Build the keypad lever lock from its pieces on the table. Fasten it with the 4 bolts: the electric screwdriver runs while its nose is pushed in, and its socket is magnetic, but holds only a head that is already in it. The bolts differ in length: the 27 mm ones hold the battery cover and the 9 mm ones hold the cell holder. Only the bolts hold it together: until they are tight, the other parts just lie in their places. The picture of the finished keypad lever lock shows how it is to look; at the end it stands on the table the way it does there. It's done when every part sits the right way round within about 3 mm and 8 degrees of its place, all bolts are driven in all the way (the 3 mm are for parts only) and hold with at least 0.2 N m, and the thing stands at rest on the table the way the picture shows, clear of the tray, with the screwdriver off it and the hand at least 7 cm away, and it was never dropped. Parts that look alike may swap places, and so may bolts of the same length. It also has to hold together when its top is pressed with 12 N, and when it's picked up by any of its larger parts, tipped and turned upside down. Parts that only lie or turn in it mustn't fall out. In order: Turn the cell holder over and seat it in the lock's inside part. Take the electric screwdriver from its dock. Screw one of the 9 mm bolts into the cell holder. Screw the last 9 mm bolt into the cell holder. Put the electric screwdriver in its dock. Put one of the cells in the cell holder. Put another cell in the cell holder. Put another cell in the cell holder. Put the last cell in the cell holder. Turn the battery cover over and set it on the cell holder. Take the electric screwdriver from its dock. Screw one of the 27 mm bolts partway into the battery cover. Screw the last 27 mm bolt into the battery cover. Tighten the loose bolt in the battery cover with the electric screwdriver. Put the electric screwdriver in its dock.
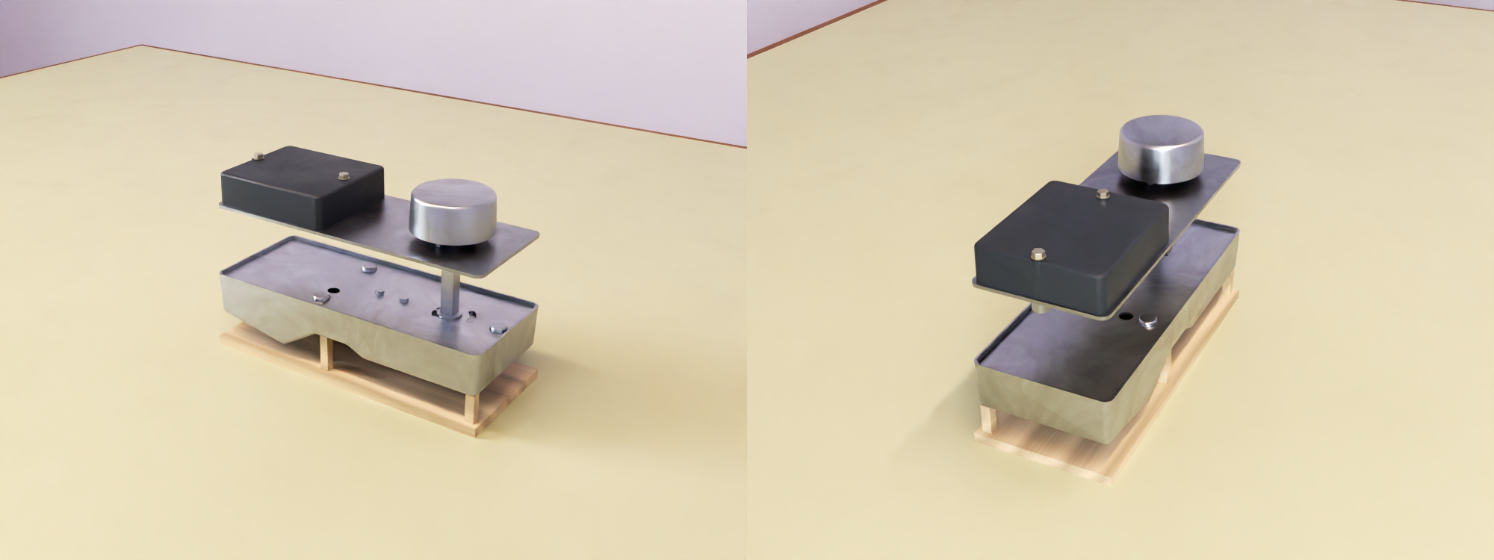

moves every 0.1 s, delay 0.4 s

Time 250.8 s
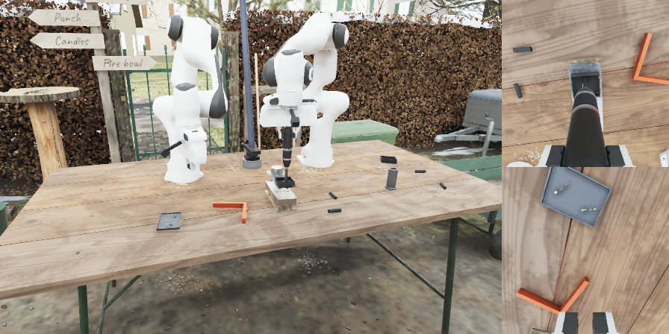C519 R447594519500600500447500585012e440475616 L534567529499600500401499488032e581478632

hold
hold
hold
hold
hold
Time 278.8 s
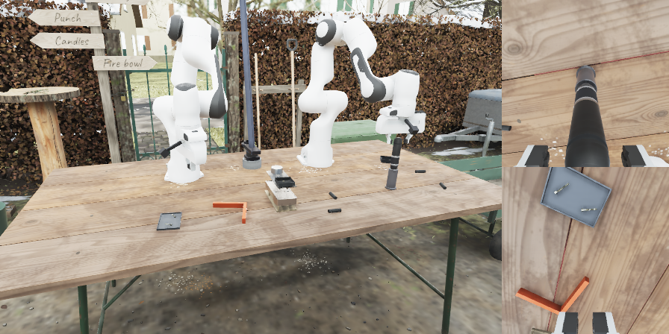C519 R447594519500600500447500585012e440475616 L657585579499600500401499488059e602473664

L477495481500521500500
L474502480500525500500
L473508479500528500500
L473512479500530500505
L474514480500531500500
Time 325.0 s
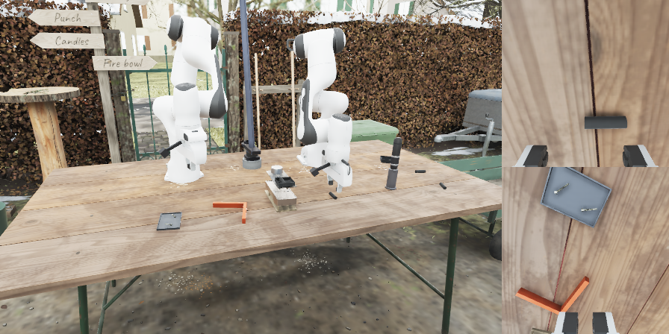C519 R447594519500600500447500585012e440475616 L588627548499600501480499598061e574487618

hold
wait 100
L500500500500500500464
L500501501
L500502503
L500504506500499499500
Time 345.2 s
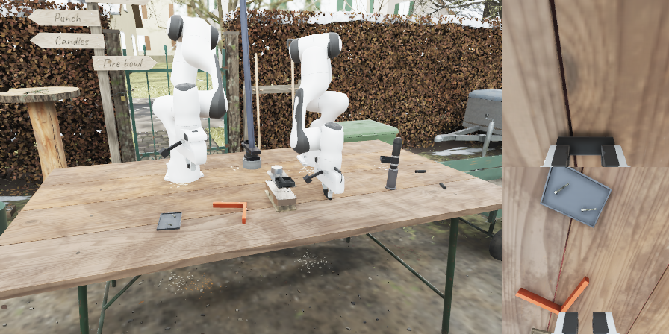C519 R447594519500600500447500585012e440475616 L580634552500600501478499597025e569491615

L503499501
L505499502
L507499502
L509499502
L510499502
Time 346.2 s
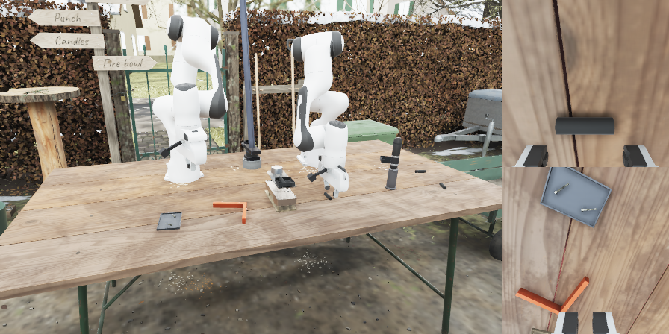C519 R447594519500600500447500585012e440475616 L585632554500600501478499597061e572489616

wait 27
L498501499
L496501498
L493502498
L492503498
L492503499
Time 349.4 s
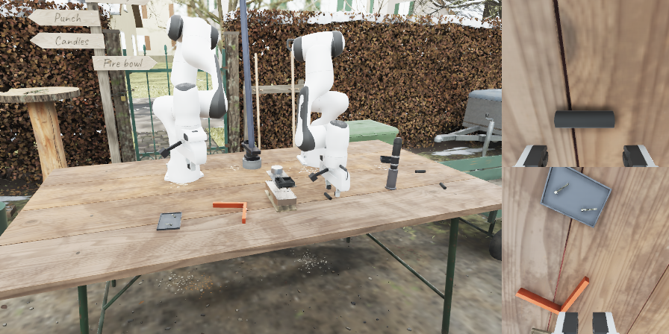C519 R447594519500600500447500585012e440475616 L586632554500600501478499597061e572489616

L493503499
L494503499
L497503499
L499502499
hold
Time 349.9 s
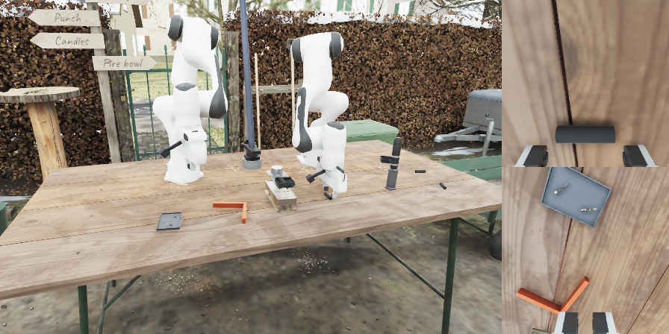C519 R447594519500600500447500585012e440475616 L582634553500600501478499597061e570490615

hold
L500500500500500500497
hold
hold
L500499500500500500497
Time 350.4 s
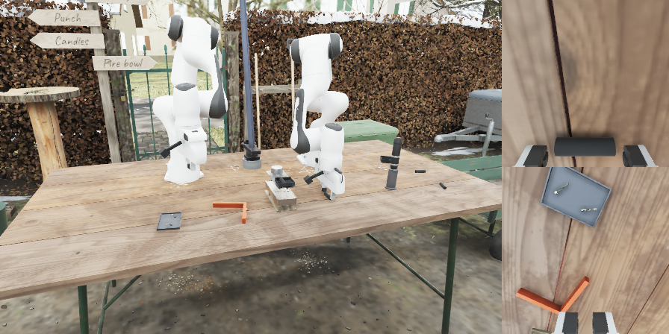C519 R447594519500600500447500585012e440475616 L581635553500600501478499597061e570491614

hold
L500500500500500500497
hold
L500500500500500500497
hold
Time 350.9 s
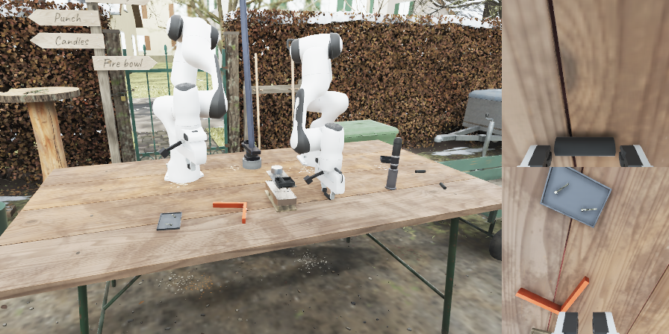C519 R447594519500600500447500585012e440475616 L581635553500600501478499597055e570491614

L500500500500500500497
hold
hold
hold
hold
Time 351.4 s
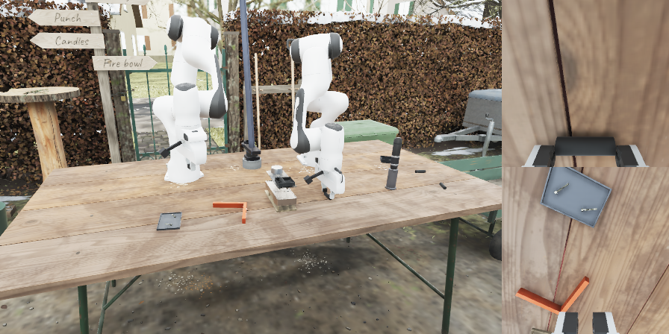C519 R447594519500600500447500585012e440475616 L581635553500600501478499597048e570491614

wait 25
L500498500
L499495499
L496490497
L490484495
L484476492
L478469490500501500500
L474465488e501486524
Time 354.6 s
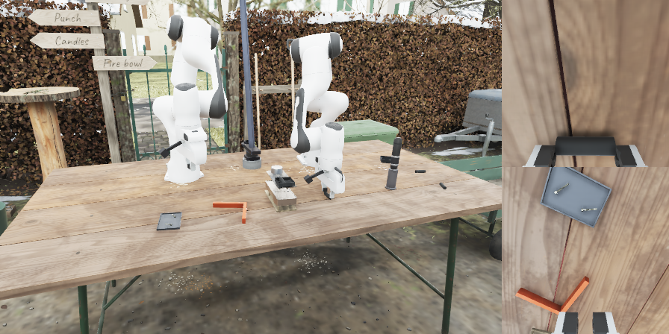C519 R447594519500600500447500585012e440475616 L581633552500600501478499597048e570490616

L471463486
L469464485500501500500
L468466483
L465469482500501500500
L463473482
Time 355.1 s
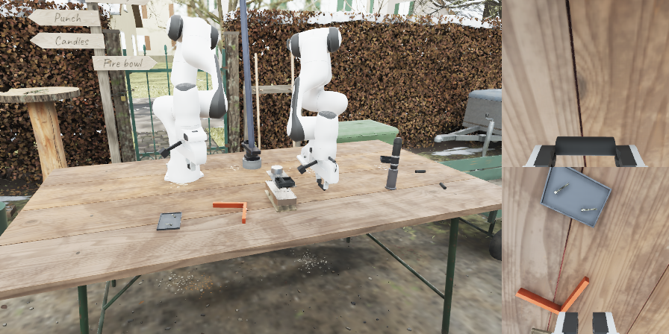C519 R447594519500600500447500585012e440475616 L570619547500600501478499598048e571483627

L462480483500501500500
L463491484
L469500487e480510493
L477506491
L486508494
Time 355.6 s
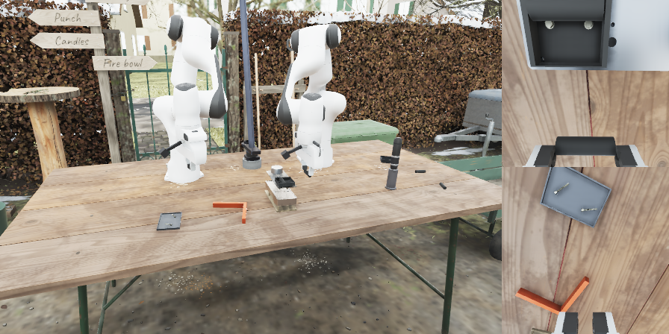C519 R447594519500600500447500585012e440475616 L552602539500600501479499598048e570481631

L494509497
L499506499
L500503500
hold
L500500501
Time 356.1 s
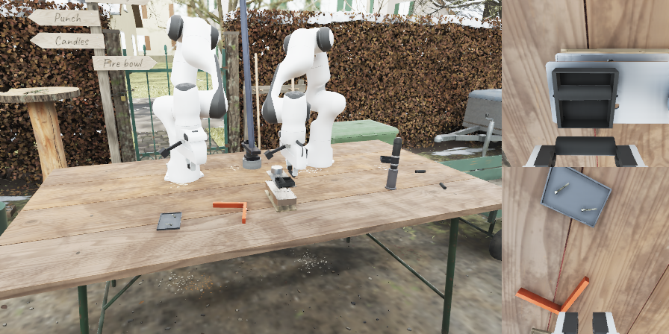C519 R447594519500600500447500585012e440475616 L539603533500600501480499598048e562486627

hold
hold
hold
hold
hold
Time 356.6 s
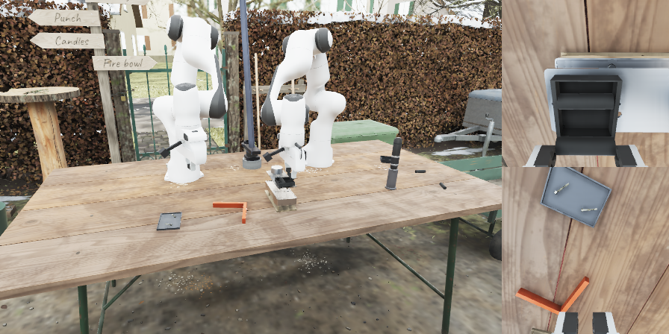C519 R447594519500600500447500585012e440475616 L539604533500600501480499598048e562486627

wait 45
L499502500504501499500
L499504500508501498500
L499504500508500499500
L500503500506500500500
L500502499
hold
hold
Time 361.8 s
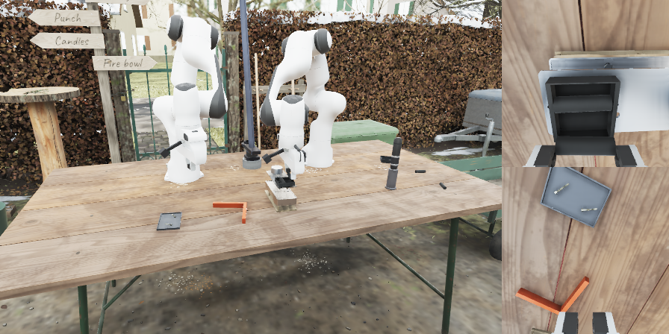C519 R447594519500600500447500585012e440475616 L538605533502600508481493598048e561487626

L500501499
L500502499497500500500
L500502500494500499500
L500501500493500499500
L500502501493500499500
L501503501
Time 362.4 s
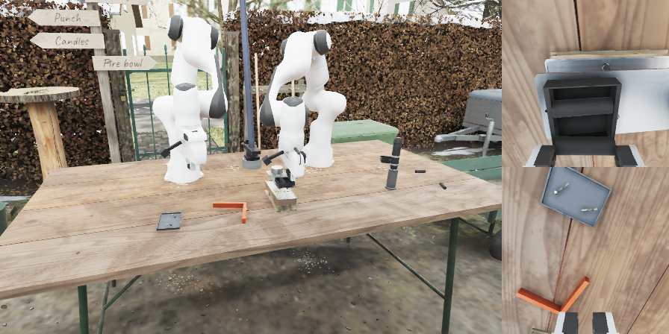C519 R447594519500600500447500585012e440475616 L538606533502599512481489598048e560489624

L500503500
L500503499
L501504500500500500497
L500503500
L500499500500500500497
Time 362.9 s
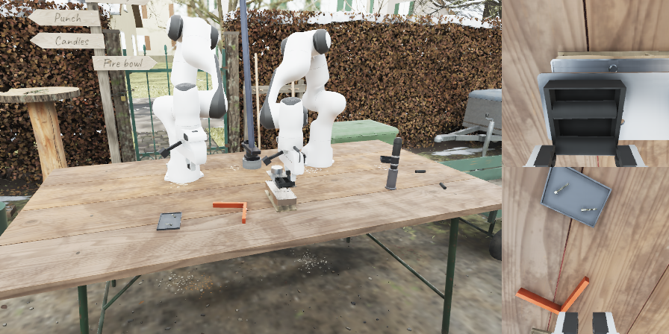C519 R447594519500600500447500585012e439475616 L538607533503600501481499598047e560488626

hold
L500498500500500500497
hold
L500500500500500500497
hold
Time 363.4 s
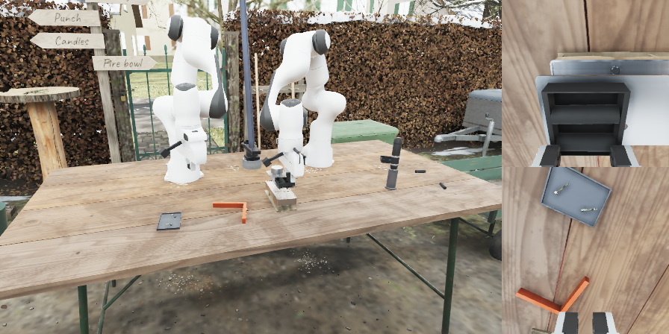C519 R447594519500600500447500585012e440475616 L539608533503600501481499598040e560488625

L500500500500500500497
hold
L500500500500500500497
hold
L500500500500500500497
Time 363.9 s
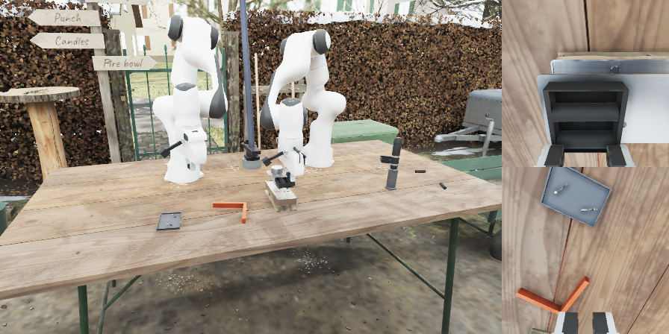C519 R447594519500600500447500585012e440475616 L539608533503600501481499598034e560488625

hold
L500500500500500500497
hold
L500500500500500500497
hold
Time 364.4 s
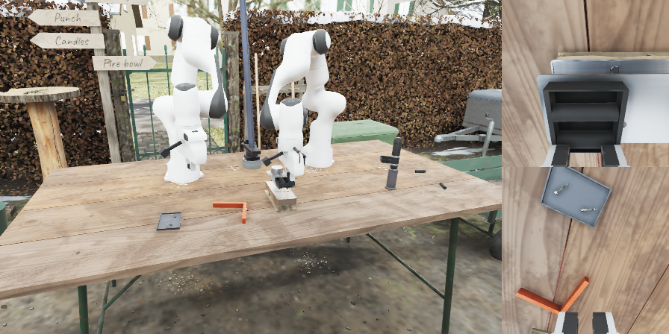C519 R447594519500600500447500585012e440475616 L539608533503600501481499598025e560488625

L500500500500500500497
hold
L500500500500500500497
hold
L500500500500500500497
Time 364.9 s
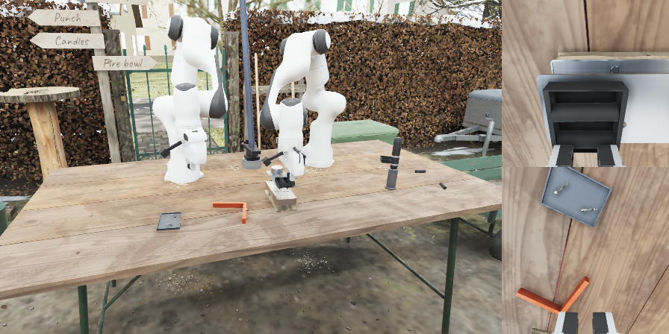C519 R447594519500600500447500585012e440475616 L539608533503600501481499598019e560488625

hold
L500500500500500500497
hold
L500500500500500500497
hold
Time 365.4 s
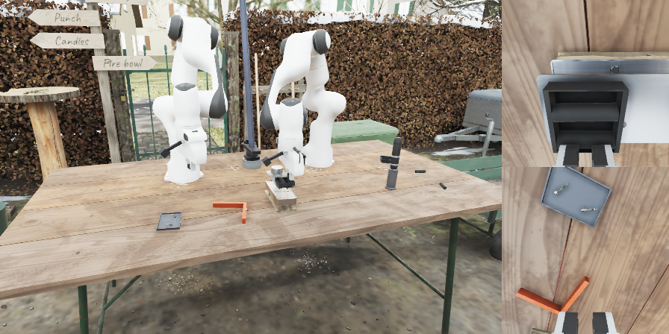C519 R447594519500600500447500585012e440475616 L539608533503600501481499598010e560488625

hold
hold
hold
hold
hold
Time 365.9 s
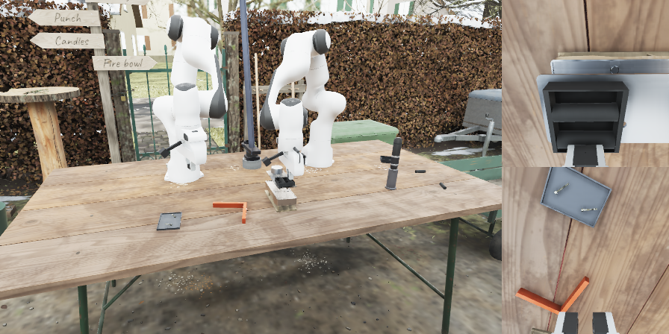C519 R447594519500600500447500585012e440475616 L539608533503600501481499598000e560488625

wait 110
L500498500
L500495500
L504490499
L509485496
L518480493500501500500
L527476491
L538476490500502500500
L545478490
L550481494501502500500
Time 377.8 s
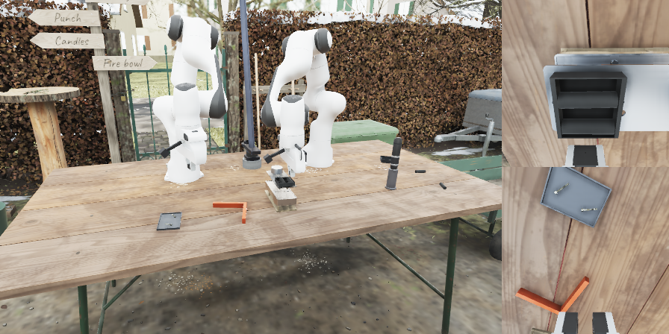C519 R447594519500600500447500585012e440475616 L541603532503600501481499598000e564485627

L552482496500503501500
L553485499500503501500
L553487500500502500540
L552490502500502500540
L552491503500503500540
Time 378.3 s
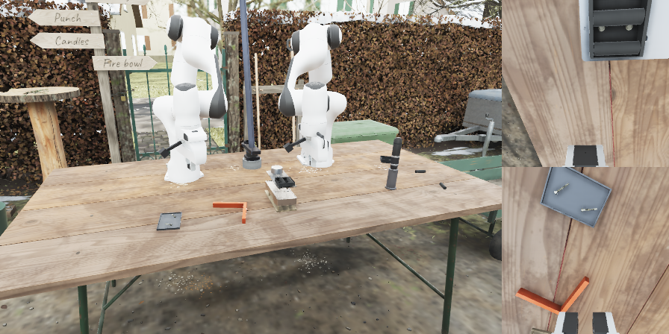C519 R447594519500600500447500585012e439475616 L563592528503600501485499599000e576480630

L553492503501503500540
L552492503501502500534
L552495505500502500500
L552499508500503500500e508499502
L552502510500503500500
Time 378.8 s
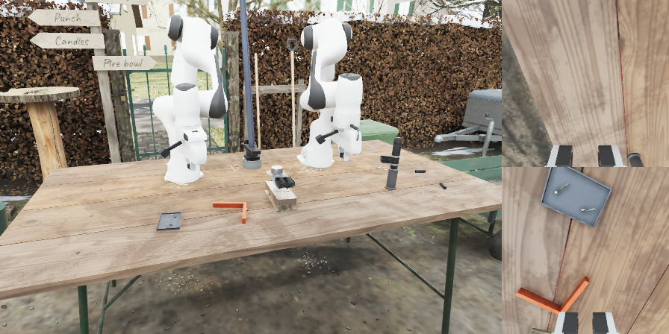C519 R447594519500600500447500585012e439475616 L591585528502600501491499600035e587478633

L551501510500502499500
L551501511500502499500
L550503511500502500500
L550504511500502500500
L551505512500502500500
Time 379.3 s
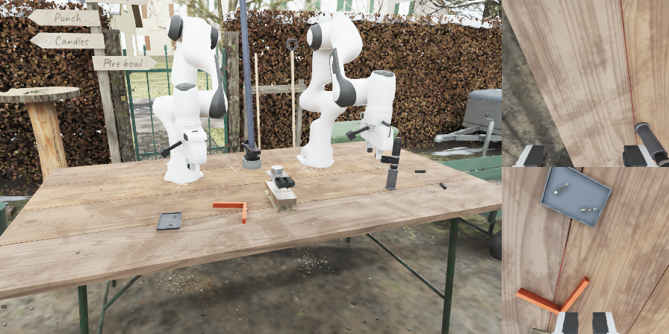C519 R447594519500600500447500585012e440475616 L619584532501600501497499600062e592477633

L552505514500502500500e503505488
L551506516500503500500
L549508517500503500500
L549510517500502500500
L548513516500502500500
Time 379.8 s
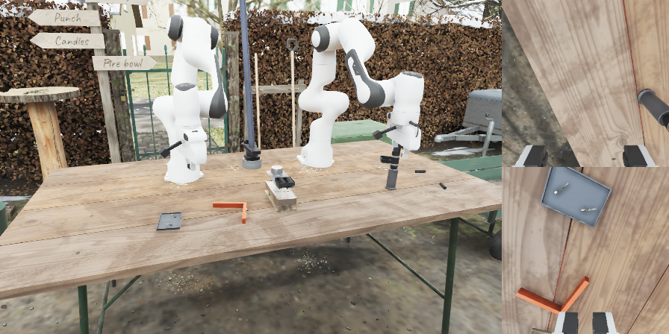C519 R447594519500600500447500585012e440475616 L644586537501600501501499600062e594478630

L547516517500502500500e509513478
L546518518500503500500
L546520520
L544523521499502499500
L541526520499503499500e519518481
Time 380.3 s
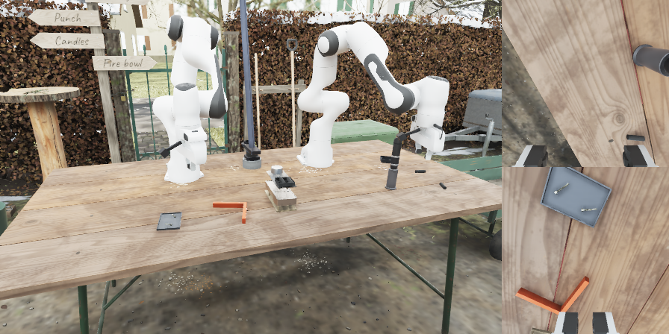C519 R447594519500600500447500585012e440475616 L673591546500600502507498600062e599484619

L538529520500503500500
L537531521500502500500
L535533523500502500500
L531536522499502500500
L525535520499502500500e522522489
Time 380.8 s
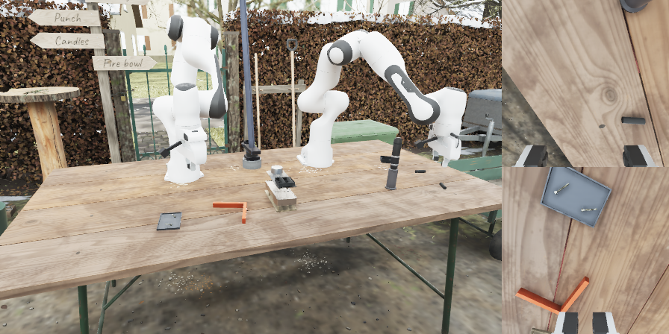C519 R447594519500600500447500585012e440475616 L696603557501600501513499599062e609493609

L519531518
L512525513500501499500
L508518510
L502510504
hold
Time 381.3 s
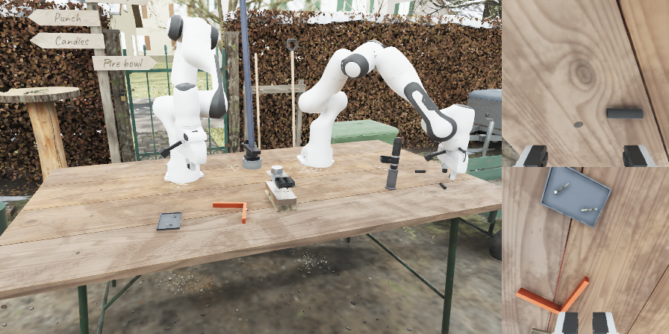C519 R447594519500600500447500585012e440475616 L712622568499600501517499599062e622505602

L500500500
hold
hold
hold
hold
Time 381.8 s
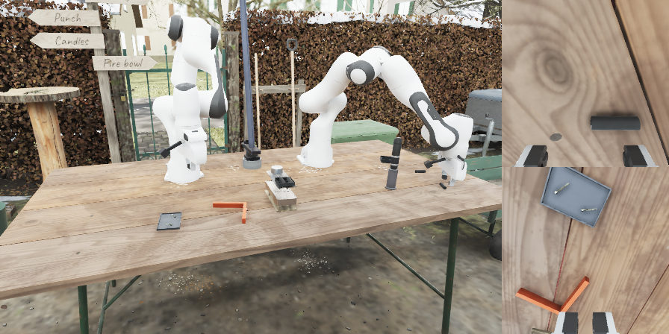C519 R447594519500600500447500585012e440475616 L715628571500600501517499599062e625508602

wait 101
L500501501500501500464
L500502503
L500504506
L500506509
L501508512
L502508513
L502506512500501500500
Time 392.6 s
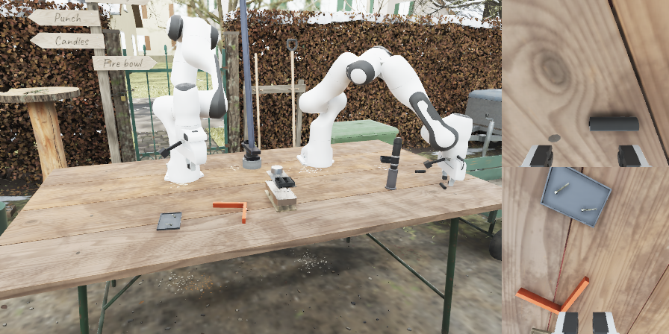C519 R447594519500600500447500585012e440475616 L715629572500600501518499598046e625508602

L500505509
L500504506
L500503503
L499503501
L499503500
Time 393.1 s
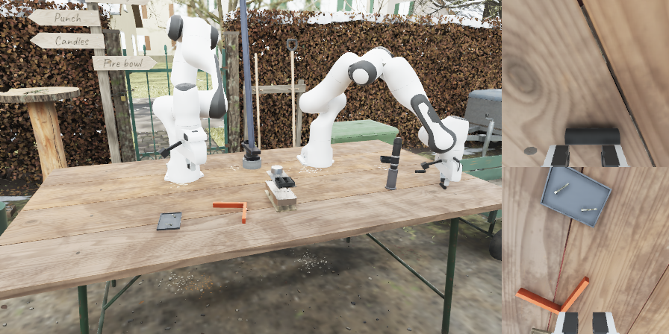C519 R447594519500600500447500585012e439475616 L716632578500600501519499598026e627508603

L499503500
L500502500
L500503500
L502503500
L503503499
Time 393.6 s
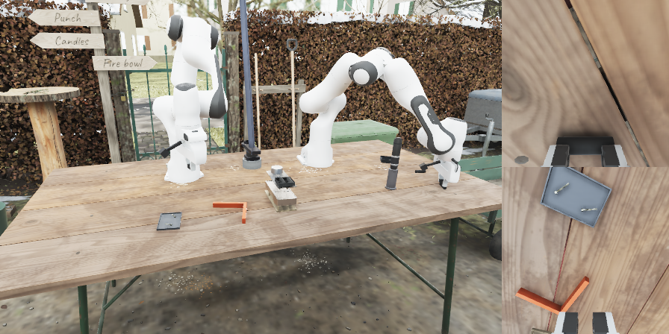C519 R447594519500600500447500585012e439475616 L715634579500600501519499598026e628509603

L504503499
L505503498
L504503498
L503502499
hold
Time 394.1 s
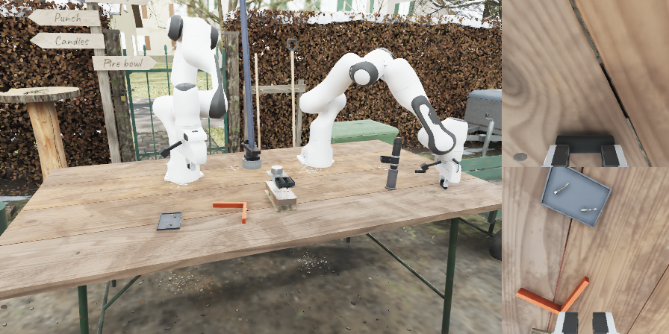C519 R447594519500600500447500585012e440475616 L717634579501600501519499598025e629510603

L500501499
L499499499
L499498499
L500496500
L501496501500498500536
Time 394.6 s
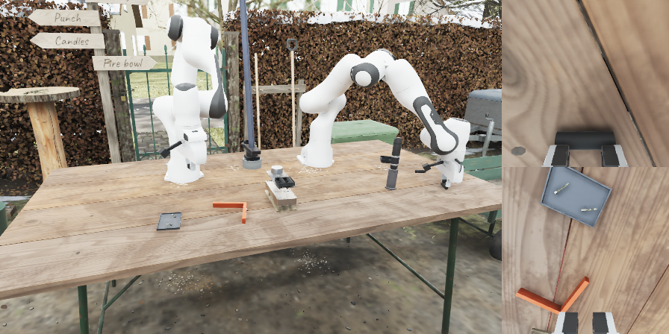C519 R447594519500600500447500585012e439475616 L719634579500600501519499598025e630510603

L500496500500494500500e496500497
L498496500500487500500
L497495500500478500500
L498492501500469500500
L497491500500461500500e488499493
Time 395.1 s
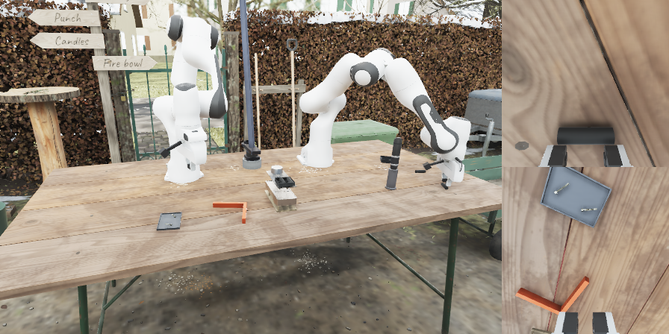C519 R447594519500600500447500585012e439475616 L719632579500600501515499599044e629510603

L496490501500456500500
L496493501500454500500
L497494501500453500500e487503491
L496496500500453501500
L497497500500453500500
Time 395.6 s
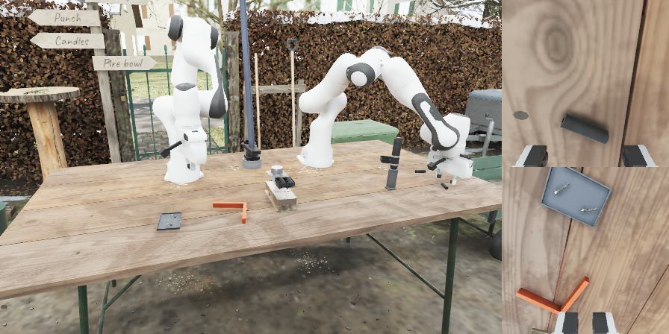C519 R447594519500600500447500585012e440475616 L717628579500600501455499589062e623509600

L498499501501453500500e489507491
L496501500501454500500
L497502500500454500500
L497503501500454500500e491510491
L497505501500453500500
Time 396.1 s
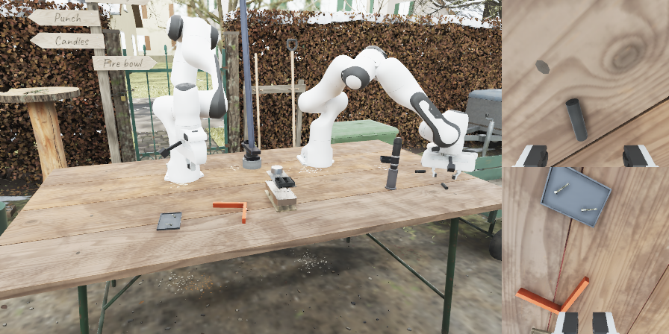C519 R447594519500600500447500585012e439475616 L715626580499600500402499521062e617511596

L497506500500453500500
L498507501500454500500e493512491
L497508500500456501500
L497508500500461500500
L498506501500469500500
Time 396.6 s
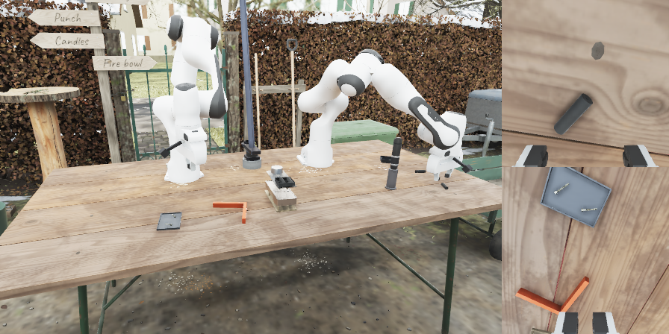C519 R447594519500600500447500585012e440475616 L713628580500600499422499438062e613516591

L498505500500479500500e496508495
L499502500500487500500
hold
L500500500500499500500
hold
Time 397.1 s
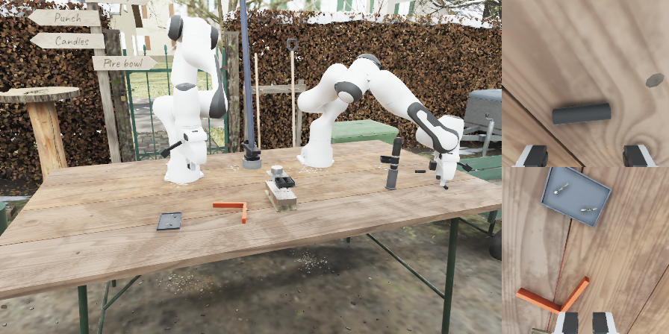C519 R447594519500600500447500585012e440475616 L712632580500600499476499403062e610521588

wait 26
L501500500
L504501500
L507502499500499500500
L509504499
L510505498
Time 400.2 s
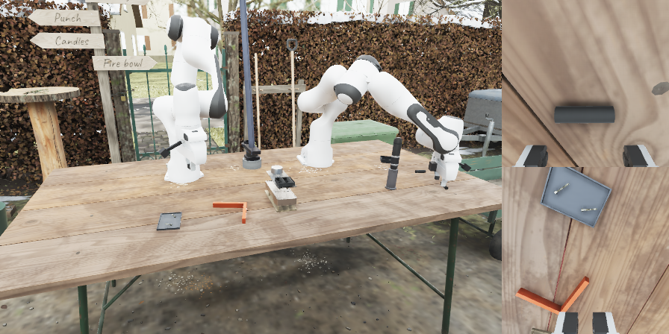C519 R447594519500600500447500585012e439475616 L711632580500600499481499402062e610521588

L510505498500499500500
L508504498
L505503499
L502502500
hold
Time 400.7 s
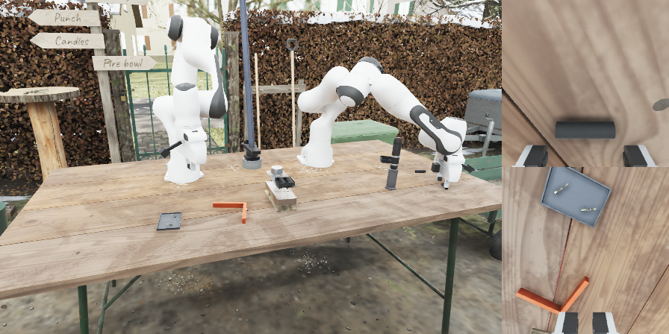C519 R447594519500600500447500585012e439475616 L715634580500600499482499402062e613524587

hold
L500500500500500500497
hold
L500500500500500500497
hold
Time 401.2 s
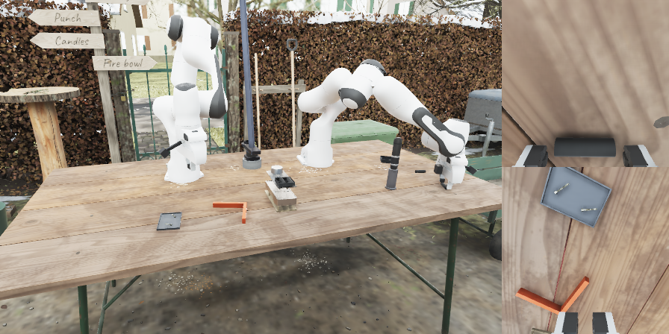C519 R447594519500600500447500585012e439475616 L717635579500600499483499402062e615526587

L500500500500500500497
hold
L500500500500500500497
hold
L500500500500500500497
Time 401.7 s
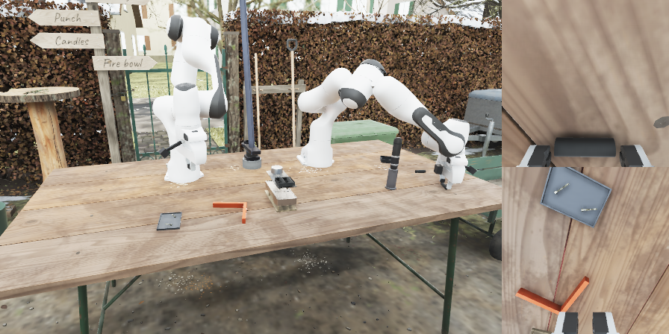C519 R447594519500600500447500585012e439475616 L717635579500600499483499402053e615526587

hold
L500500500500500500497
hold
hold
hold
